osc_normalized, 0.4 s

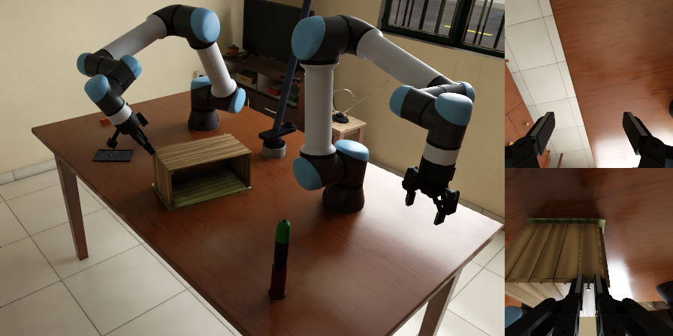R 559 -61 936, -51 11 -85, -20 -98 -1, 14. L 275 794 1021, -1 -1 -100, -21 -98 1, 84. Camera 1223 1163 1638, -60 -63 -49, -74 67 4

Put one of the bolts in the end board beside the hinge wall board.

[-0.005, -0.035, 0.134, -0.033, -0.031, -0.021, 0.68, 0.000, 0.000, 0.000, 0.000, 0.000, 0.000, -0.96]
